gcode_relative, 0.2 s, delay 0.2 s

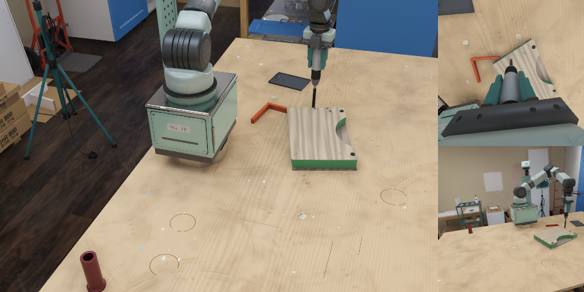R 326 289 982, 0 0 -100, 99 -10 0, 32. Camera 557 -1236 1749, -30 76 -58, 94 34 -5

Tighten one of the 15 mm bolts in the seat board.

G91 G1 X0.0 Y0.0 Z0.0 A0.0 B0.0 C0.0 S0.1
